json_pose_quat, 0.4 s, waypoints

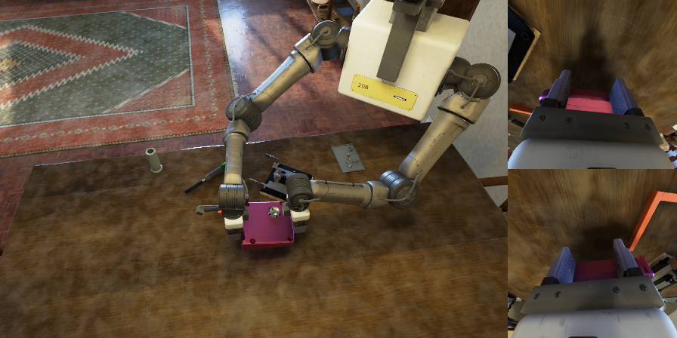R 640 -237 110, 2 -3 -100, -76 -64 0, 64. L 503 -73 104, -3 4 -100, 76 65 0, 64. Base. Camera 1074 127 1095, -53 -34 -77, -53 85 -1
{"right": {"position": [0.640, -0.237, 0.110], "rotation": [0.008, 0.907, -0.422, 0.017], "gripper": 0.064}, "left": {"position": [0.503, -0.073, 0.104], "rotation": [0.025, -0.421, -0.907, -0.013], "gripper": 0.064}, "base": [0.000, 0.000, 0.000]}

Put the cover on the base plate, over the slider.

{"right": {"position": [0.635, -0.227, 0.109], "rotation": [0.006, 0.912, -0.409, 0.011]}, "left": {"position": [0.508, -0.080, 0.111], "rotation": [0.010, -0.418, -0.908, -0.005]}, "base": [-0.014, -0.012, 0.011]}
